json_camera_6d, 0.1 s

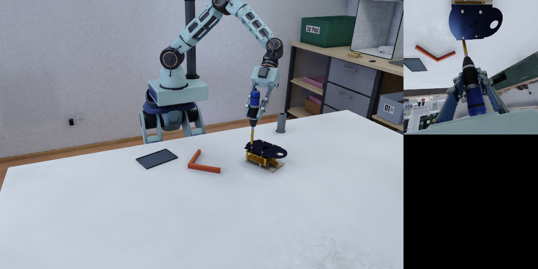R 195 -83 1198, -34 91 -24, 88 21 -43, 34. Base. Camera 663, -1 -90 -43
{"arm": {"position": [0.195, -0.083, 1.198], "rotation": [0.344, 0.360, 0.867, 0.877, 0.207, -0.434], "gripper": 0.034}, "base": [0.000, 0.000, 0.000]}

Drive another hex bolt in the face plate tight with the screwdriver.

{"arm": {"position": [0.195, -0.080, 1.200], "rotation": [0.344, 0.361, 0.867, 0.877, 0.206, -0.434], "gripper": 0.020}, "base": [0.000, 0.000, 0.000]}
